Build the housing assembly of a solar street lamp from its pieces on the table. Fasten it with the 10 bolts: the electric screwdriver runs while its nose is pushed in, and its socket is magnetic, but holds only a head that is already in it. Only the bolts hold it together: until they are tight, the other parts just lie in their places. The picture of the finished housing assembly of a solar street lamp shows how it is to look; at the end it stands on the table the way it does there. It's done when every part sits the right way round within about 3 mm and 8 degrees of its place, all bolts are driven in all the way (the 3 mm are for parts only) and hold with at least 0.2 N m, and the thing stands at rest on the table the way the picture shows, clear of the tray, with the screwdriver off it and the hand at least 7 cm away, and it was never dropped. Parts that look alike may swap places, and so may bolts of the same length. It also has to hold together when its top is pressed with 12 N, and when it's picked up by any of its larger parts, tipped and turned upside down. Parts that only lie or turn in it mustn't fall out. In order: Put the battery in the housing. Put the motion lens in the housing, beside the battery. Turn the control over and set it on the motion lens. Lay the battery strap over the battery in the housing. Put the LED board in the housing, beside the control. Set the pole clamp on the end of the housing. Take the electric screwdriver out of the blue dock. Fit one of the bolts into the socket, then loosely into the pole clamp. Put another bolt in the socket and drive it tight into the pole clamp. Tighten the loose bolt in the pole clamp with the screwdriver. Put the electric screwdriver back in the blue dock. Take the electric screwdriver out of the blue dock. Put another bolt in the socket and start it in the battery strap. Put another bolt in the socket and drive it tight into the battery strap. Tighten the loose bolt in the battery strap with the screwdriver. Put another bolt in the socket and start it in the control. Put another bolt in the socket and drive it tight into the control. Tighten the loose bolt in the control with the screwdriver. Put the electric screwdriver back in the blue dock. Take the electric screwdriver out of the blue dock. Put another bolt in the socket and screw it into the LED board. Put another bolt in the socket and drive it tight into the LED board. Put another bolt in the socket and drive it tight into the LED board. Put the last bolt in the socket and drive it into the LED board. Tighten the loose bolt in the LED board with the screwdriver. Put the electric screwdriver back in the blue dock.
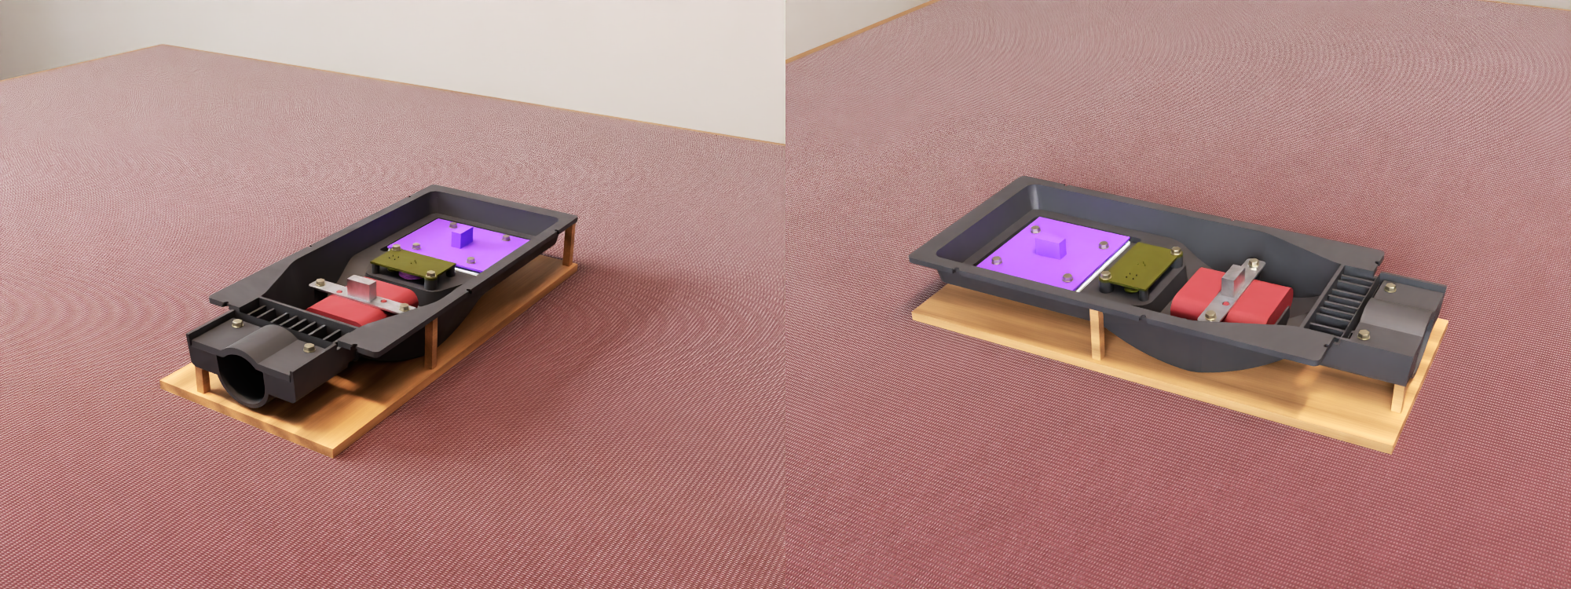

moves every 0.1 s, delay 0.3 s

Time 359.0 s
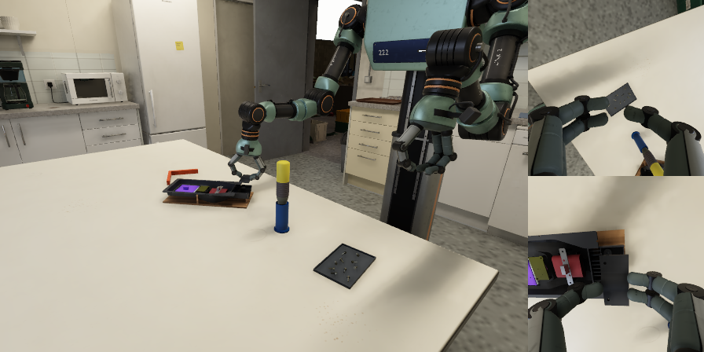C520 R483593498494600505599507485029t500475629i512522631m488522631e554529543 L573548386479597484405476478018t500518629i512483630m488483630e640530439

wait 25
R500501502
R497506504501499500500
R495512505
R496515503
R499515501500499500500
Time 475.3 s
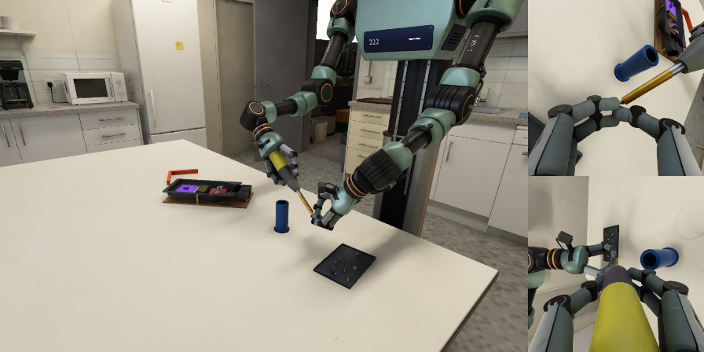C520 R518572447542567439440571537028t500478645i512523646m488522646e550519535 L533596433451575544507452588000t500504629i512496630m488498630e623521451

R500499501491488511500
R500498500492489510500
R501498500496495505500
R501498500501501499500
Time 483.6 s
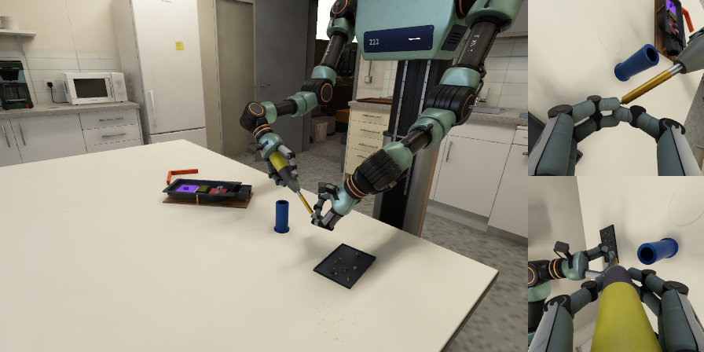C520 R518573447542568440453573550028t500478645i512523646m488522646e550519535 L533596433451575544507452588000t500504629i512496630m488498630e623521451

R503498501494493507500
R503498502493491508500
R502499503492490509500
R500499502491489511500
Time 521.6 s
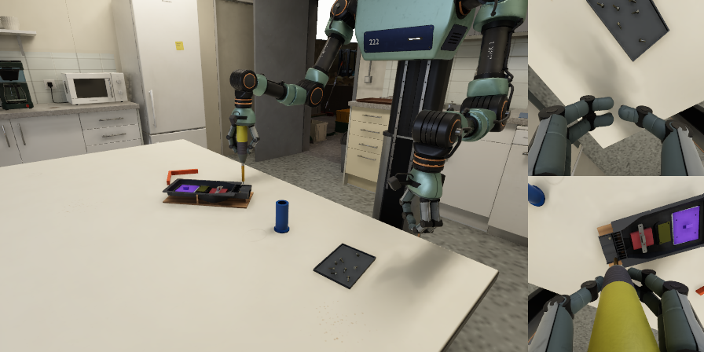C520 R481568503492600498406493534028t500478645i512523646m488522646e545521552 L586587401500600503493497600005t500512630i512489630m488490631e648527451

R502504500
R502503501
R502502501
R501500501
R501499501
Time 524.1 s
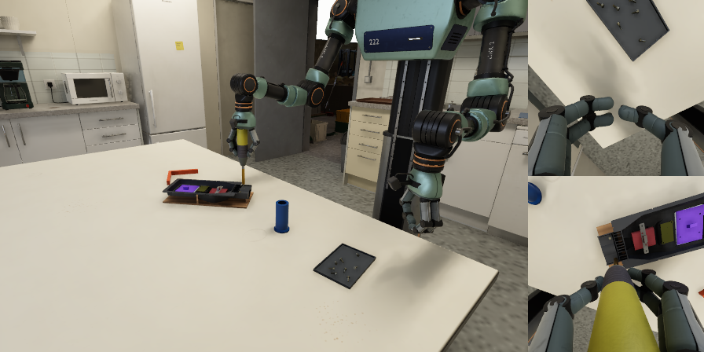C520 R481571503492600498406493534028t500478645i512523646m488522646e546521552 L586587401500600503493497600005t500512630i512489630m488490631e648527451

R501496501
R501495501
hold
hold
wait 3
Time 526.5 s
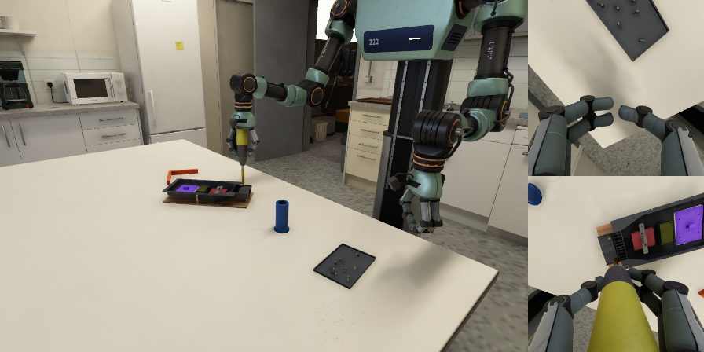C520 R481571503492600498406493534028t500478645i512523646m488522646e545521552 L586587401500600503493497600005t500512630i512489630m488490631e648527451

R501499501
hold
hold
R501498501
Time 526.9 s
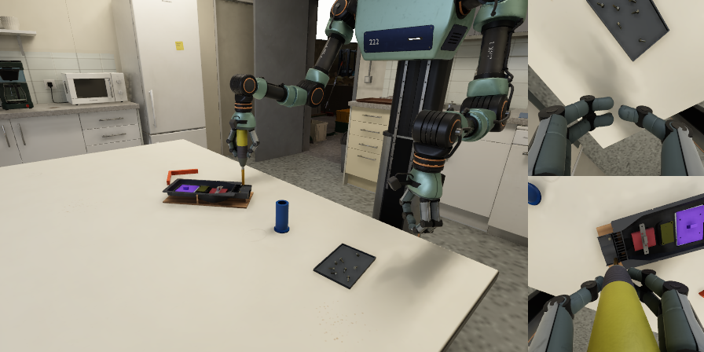C520 R481572503492600498406493534028t500478645i512523646m488522646e546521552 L586587401500600503493497600005t500512630i512489630m488490631e648527451

R502498501
hold
R502499500
hold
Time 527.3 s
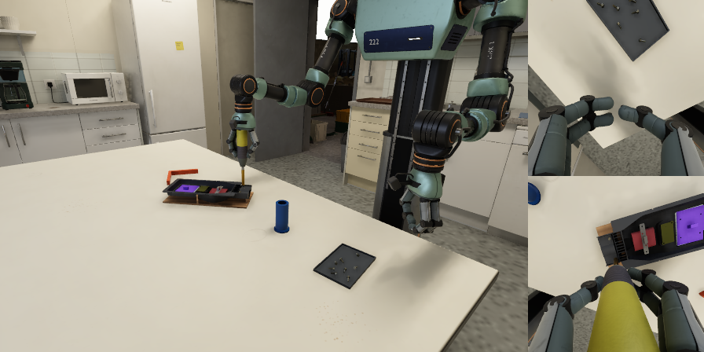C520 R480572503492600498406493534028t500478645i512523646m488522646e546521552 L586587401500600503493497600005t500512630i512489630m488490631e648527451

R501499501
R501499501
hold
R501500501
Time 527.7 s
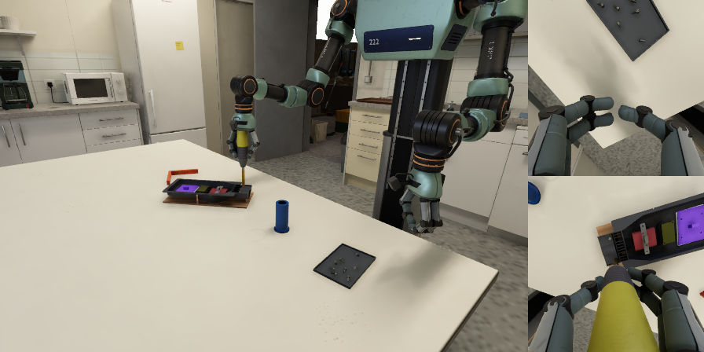C520 R481572503492600498406493534028t500478645i512523646m488522646e546522552 L586587401500600503493497600005t500512630i512489630m488490631e648527451

R501500501
R501501501
R501498500
hold
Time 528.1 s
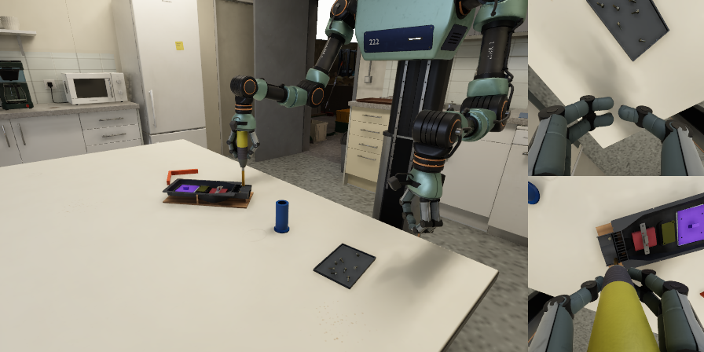C520 R481573503492600498406493534028t500478645i512523646m488522646e546522552 L586587401500600503493497600005t500512630i512489630m488490631e648527451

hold
R501498501
hold
hold
hold
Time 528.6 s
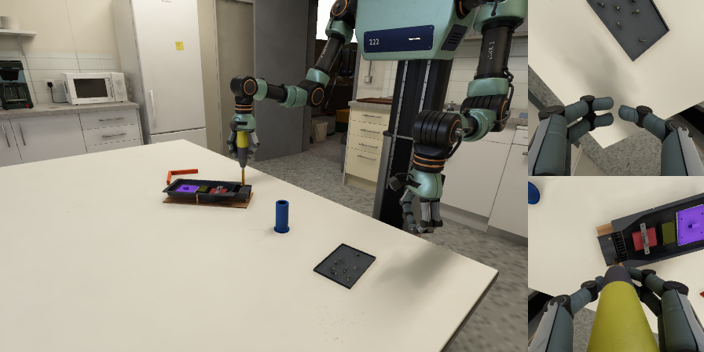C520 R481573503492600498406493534028t500478645i512523646m488522646e546522552 L586587401500600503493497600005t500512630i512489630m488490631e648527451

hold
hold
hold
hold
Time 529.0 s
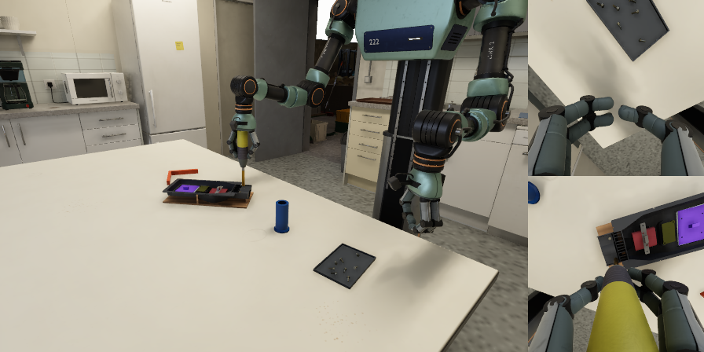C520 R481573503492600498406493534028t500478645i512523646m488522646e546522552 L586587401500600503493497600005t500512630i512489630m488490631e648527451

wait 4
R501500501
R501502501
R501504501
R501504501
hold
R501503501
hold
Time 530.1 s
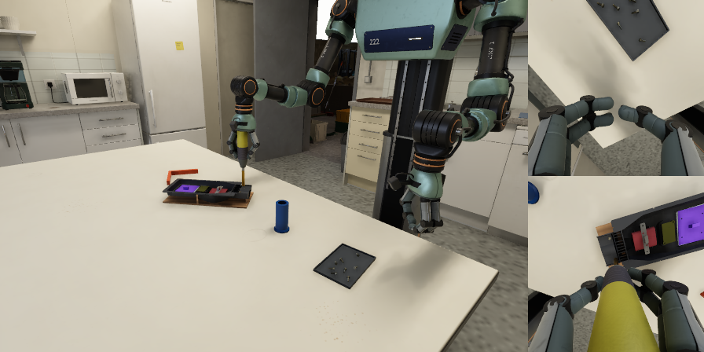C520 R481573503492600498406493534028t500478645i512523646m488522646e546522552 L586587401500600503493497600005t500512630i512489630m488490631e648527451

hold
hold
R501503501
hold
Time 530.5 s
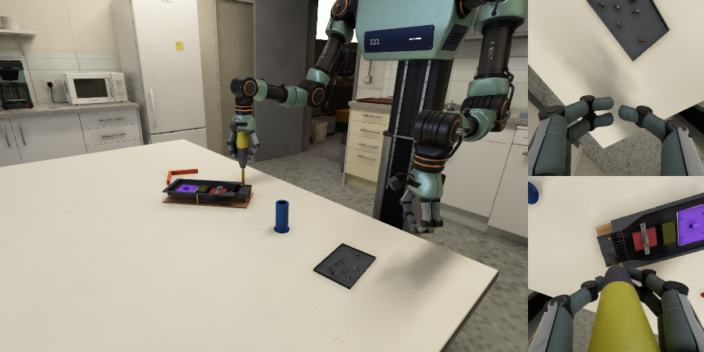C520 R481574503492600498406493534028t500478645i512523646m488522646e546522552 L586587401500600503493497600005t500512630i512489630m488490631e648527451

hold
hold
hold
R501503501
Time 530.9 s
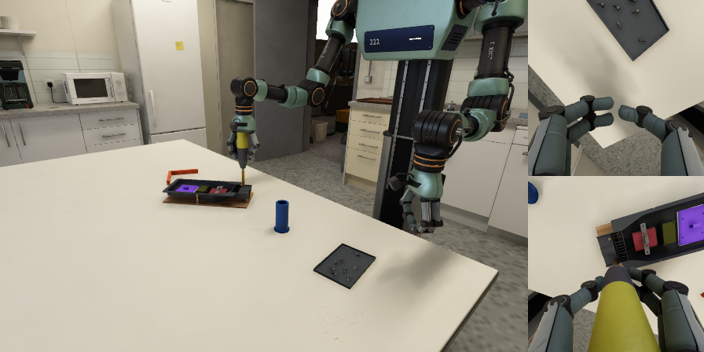C520 R481574503492600498406493534028t500478645i512523646m488522646e546522552 L586587401500600503493497600005t500512630i512489630m488490631e648527451

hold
hold
hold
R502503501
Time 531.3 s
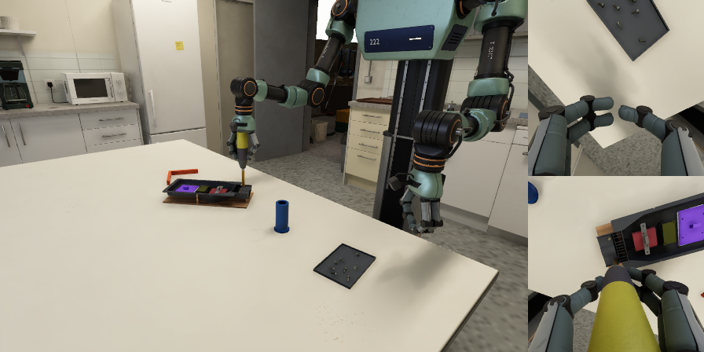C520 R481574503492600498406493534028t500478645i512523646m488522646e546522552 L586587401500600503493497600005t500512630i512489630m488490631e648527451

hold
hold
R501503502
hold
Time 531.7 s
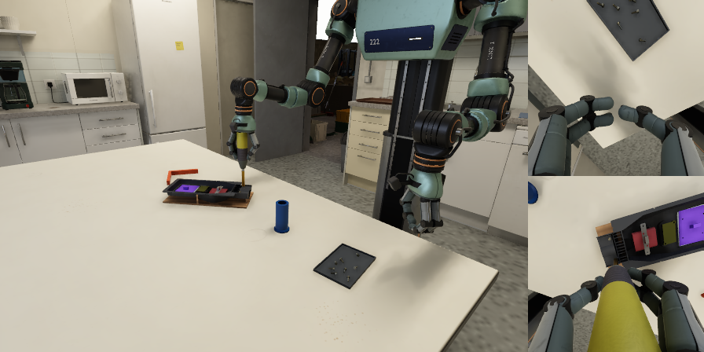C520 R481574503492600498406493534028t500478645i512523646m488522646e546522552 L586587401500600503493497600005t500512630i512489630m488490631e648527451

hold
hold
R501503501
hold
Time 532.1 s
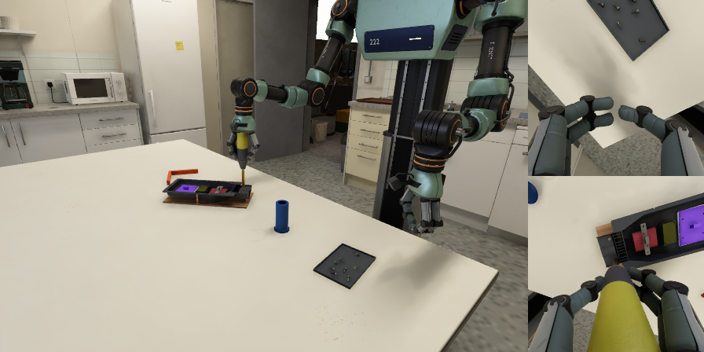C520 R481574503492600498406493534028t500478645i512523646m488522646e546522552 L586587401500600503493497600005t500512630i512489630m488490631e648527451

R501503501
hold
hold
R502503502
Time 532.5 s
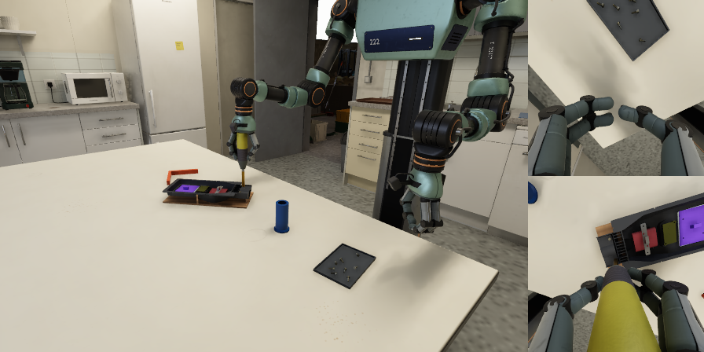C520 R481574503492600498406493534028t500478645i512523646m488522646e546522552 L586587401500600503493497600005t500512630i512489630m488490631e648527451

hold
hold
R501503501
hold
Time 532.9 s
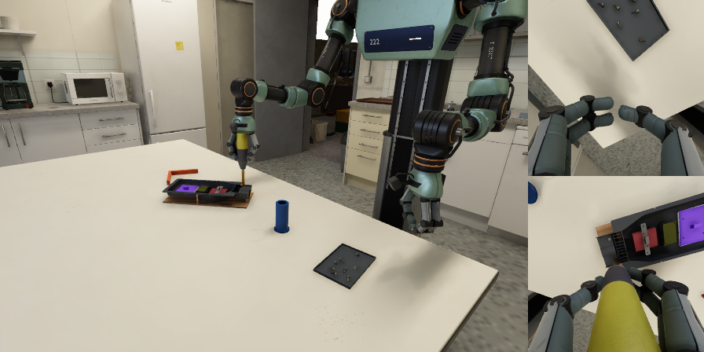C520 R481574503492600498406493534028t500478645i512523646m488522646e546522552 L586587401500600503493497600005t500512630i512489630m488490631e648527451

hold
hold
hold
hold
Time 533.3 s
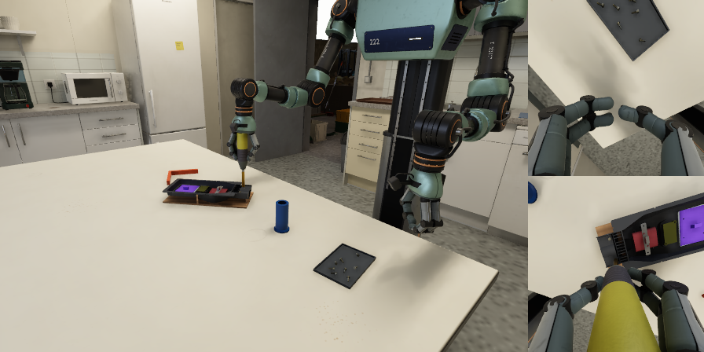C520 R481575503492600498406493534028t500478645i512523646m488522646e546522552 L586587401500600503493497600005t500512630i512489630m488490631e648527451

hold
hold
hold
hold
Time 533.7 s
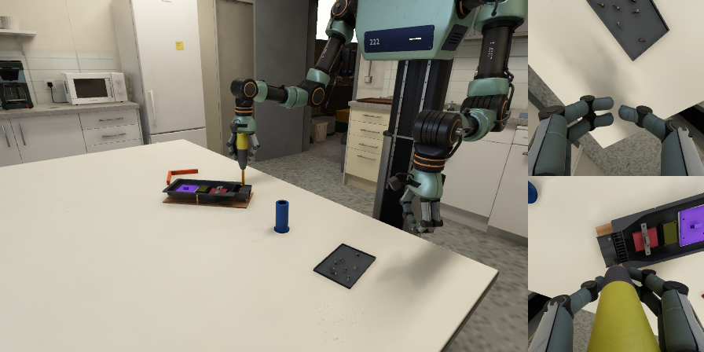C520 R481575503492600498406493534028t500478645i512523646m488522646e546522552 L586587401500600503493497600005t500512630i512489630m488490631e648527451

R501502502500500499500
R499501502499500498500
R496499503498500495500
R491500505497500491500
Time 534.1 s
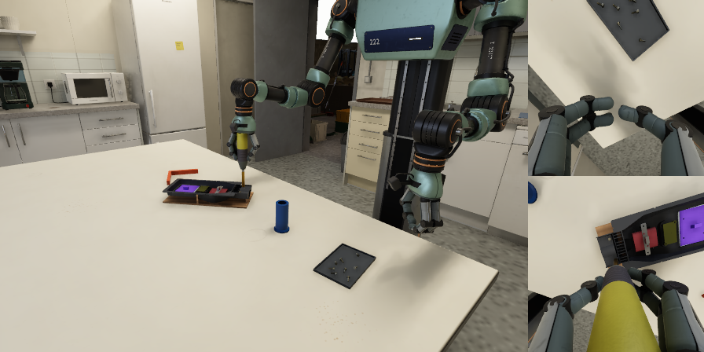C520 R481575503492600498406493534028t500478645i512523646m488522646e546522552 L586587401500600503493497600005t500512630i512489630m488490631e648527451

R486501507496500488500m500482494
R483503508494500485500
R482503509494500484500
R482504509494500484500
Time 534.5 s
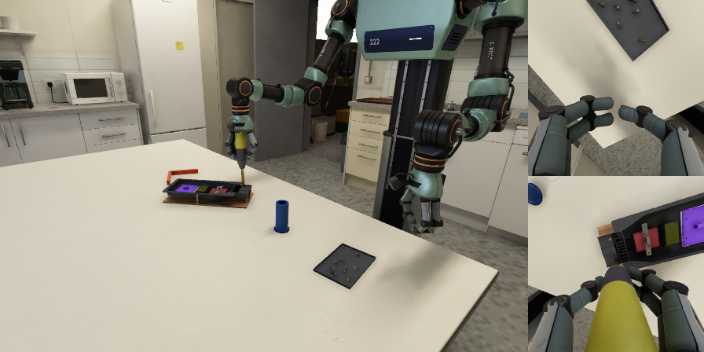C520 R479574503498600495406500534028t500478645i512523646m488522646e542520553 L586587401500600503493497600005t500512630i512489630m488490631e648527451

R484504508494500485500
R489503505496500489500
R494499503497500494500
R499494502499500498500
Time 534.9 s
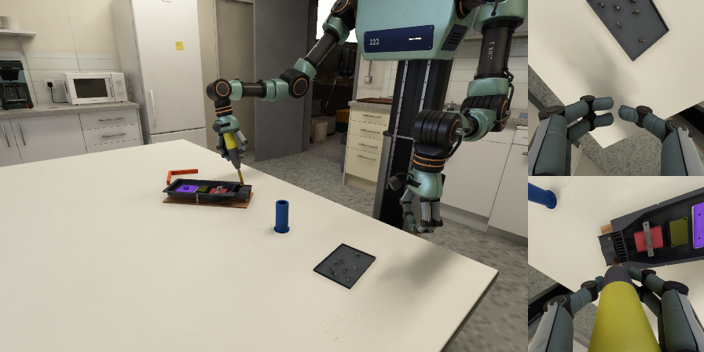C520 R473575506520597487409523533028t500478645i512523646m488522646e528510552 L586587401500600503493497600005t500512630i512489630m488490631e648527451

R502491502
hold
hold
hold
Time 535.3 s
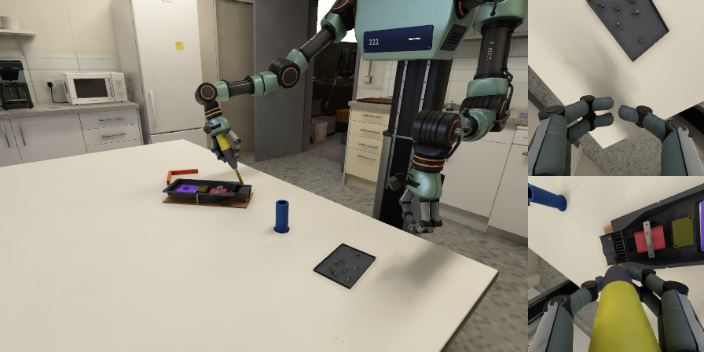C520 R470575507531594483412535532028t500478645i512523646m488522646e520502549 L586587401500600503493497600005t500512630i512489630m488490631e648527451

hold
hold
R501497500
hold
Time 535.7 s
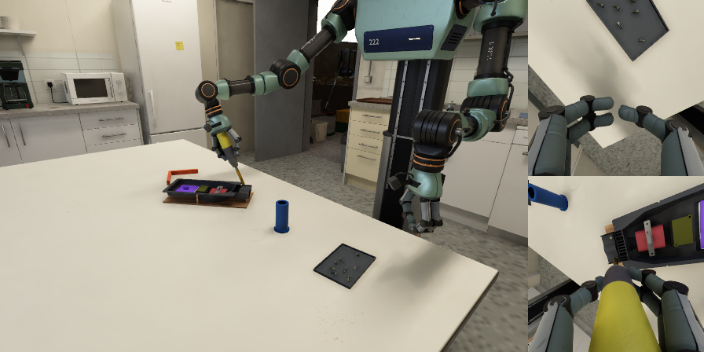C520 R470574508530594483412535532028t500478645i512523646m488522646e520503549 L586587401500600503493497600005t500512630i512489630m488490631e648527451

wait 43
Ri500479492
hold
hold
hold
hold
hold
hold
hold
hold
hold
hold
hold
hold
hold
hold
hold
R502496500
R505492499501500504500
R510486497503500508500
R515482494505503511500
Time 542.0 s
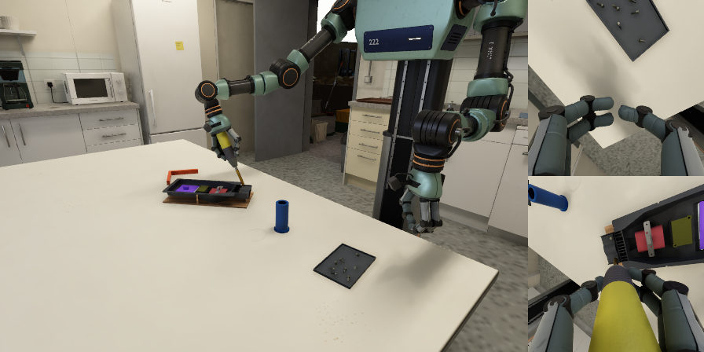C520 R470574507530594483412534532028t500478645i512523646m488522646e520502549 L586587401500600503493497600005t500512630i512489630m488490631e648527451

R516480490506506512500
R515485485506510511500
R511491482506514508500
R509495481506516507500
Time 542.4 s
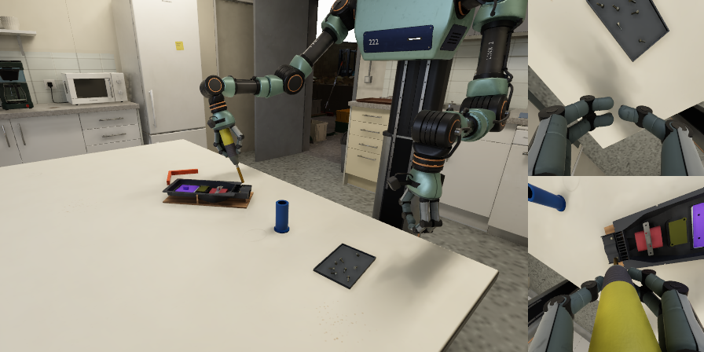C520 R471571507524596485410527533028t500478645i512523646m488522646e527509553 L586587401500600503493497600005t500512630i512489630m488490631e648527451

R508496482505516507500
R509496483505516507500
R509496483504517507500
R509496484504515507500
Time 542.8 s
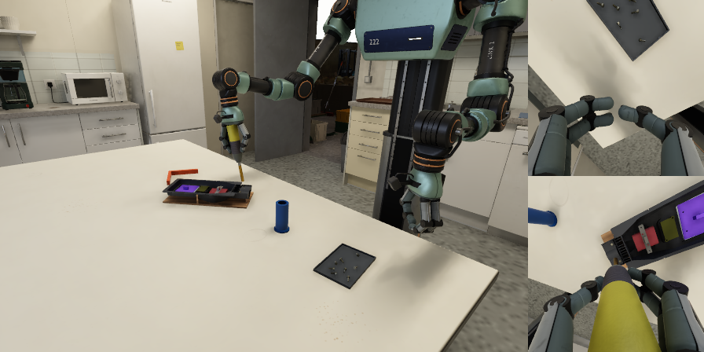C520 R476567500507600493415509552028t500478645i512523646m488522646e534515549 L586587401500600503493497600005t500512630i512489630m488490631e648527451

R508497485503514506500
R505500490502509504500
R503503495501505503500
R502503499
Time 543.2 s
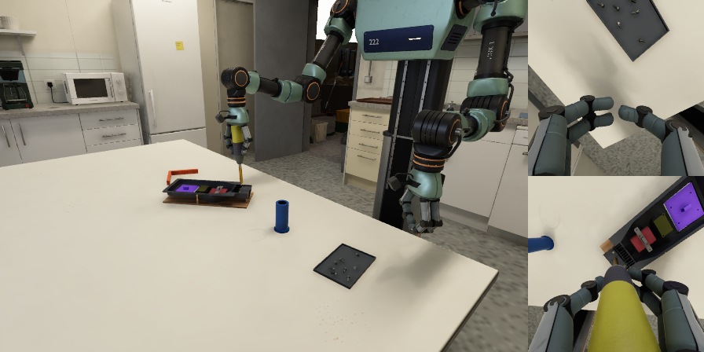C520 R478566493496600499429498570028t500478645i512523646m488522646e541517542 L586587401500600503493497600005t500512630i512489630m488490631e648527451

R502500501500501501500
hold
hold
R501498500
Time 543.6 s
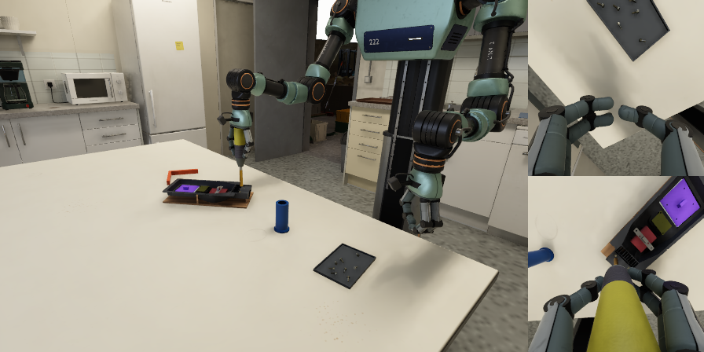C520 R479568490492600502436493576028t500478645i512523646m488521646e544517539 L586587401500600503493497600005t500512630i512489630m488490631e648527451

hold
hold
hold
hold
hold
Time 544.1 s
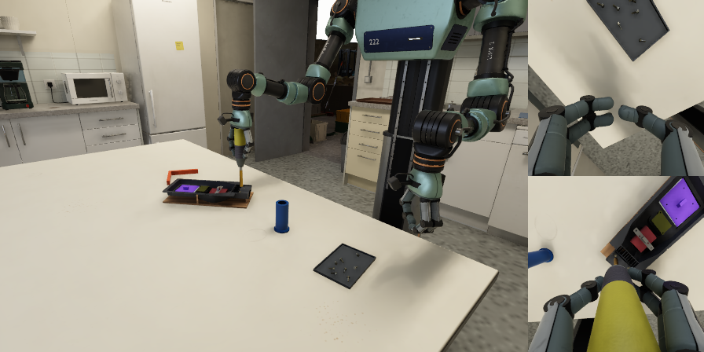C520 R479568490491600502436493577028t500478645i512523646m488521646e544517539 L586587401500600503493497600005t500512630i512489630m488490631e648527451

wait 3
R499499500
R498500499
R497501498
R499501499
R501502500
R502502501
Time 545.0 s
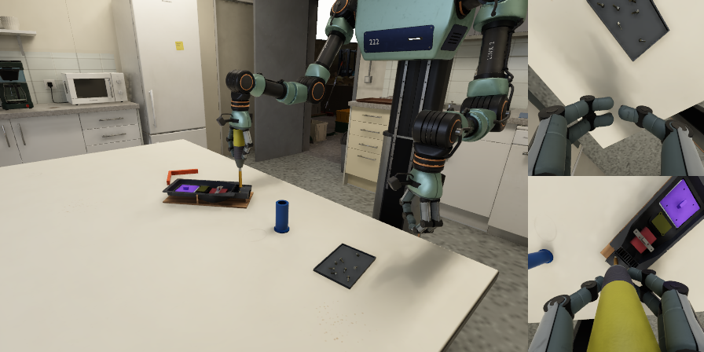C520 R478568489491600502436493577028t500478645i512523646m488521646e543517539 L586587401500600503493497600005t500512630i512489630m488490631e648527451

R501503501
R501503501
R501503502
hold
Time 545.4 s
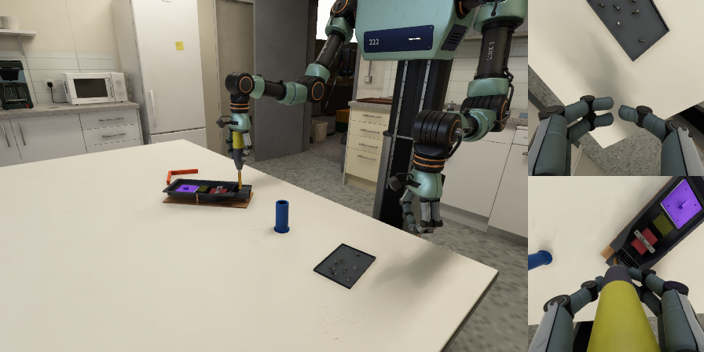C520 R478570489491600502436493577028t500478645i512523646m488521646e543517539 L586587401500600503493497600005t500512630i512489630m488490631e648527451

R501500501
R501499501
R501500501
hold
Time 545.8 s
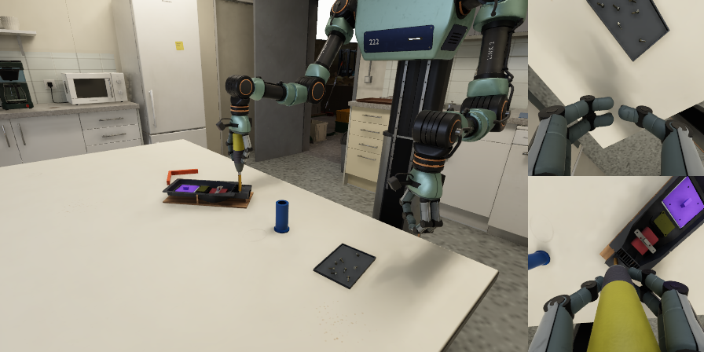C520 R478572489491600502436493577028t500478645i512523646m488521646e543517539 L586587401500600503493497600005t500512630i512489630m488490631e648527451

R501499501
R501500501
R501501501
R501498501
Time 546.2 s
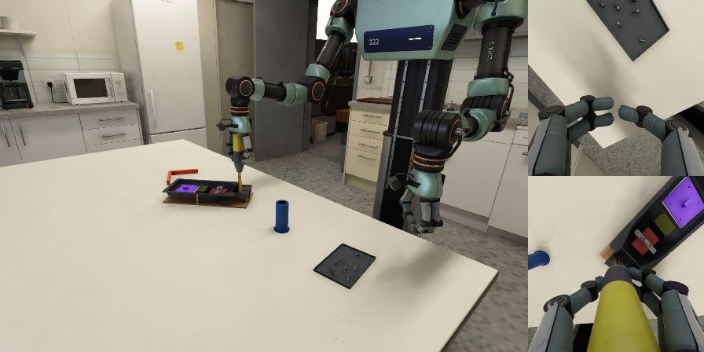C520 R478573489491600502436493577028t500478645i512523646m488521646e543517539 L586587401500600503493497600005t500512630i512489630m488490631e648527451

hold
hold
hold
hold
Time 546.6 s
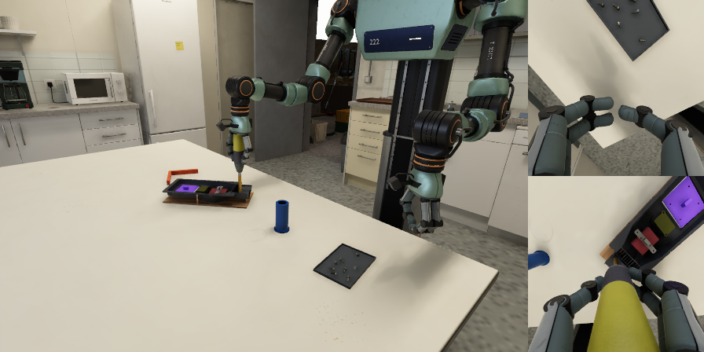C520 R478573490491600502436493577028t500478645i512523646m488521646e543517539 L586587401500600503493497600005t500512630i512489630m488490631e648527451

hold
hold
hold
hold
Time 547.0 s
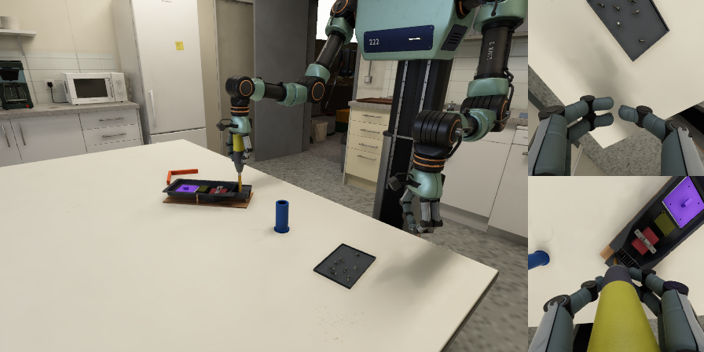C520 R478573489491600502436493577028t500478645i512523646m488521646e543517539 L586587401500600503493497600005t500512630i512489630m488490631e648527451

hold
hold
hold
hold
